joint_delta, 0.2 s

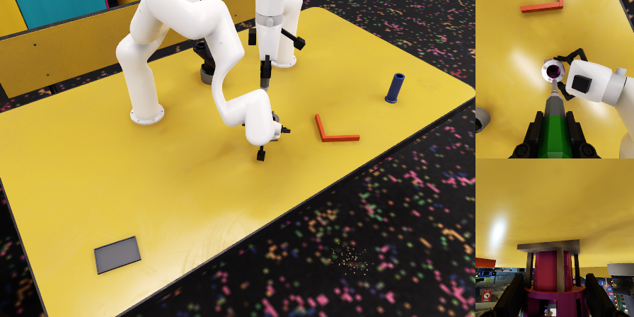R joints 35 33 -19 113 58 78 29, 417 -37 813, -54 59 -60, -74 -67 0, 72. L joints 41 4 8 103 -1 72 102, 395 -45 1041, 1 0 -100, 80 -61 1, 28. Camera 1148 -682 1674, -56 40 -73, 57 82 1

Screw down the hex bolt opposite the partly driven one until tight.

R501500500502501496498490 L500490501512502498501472
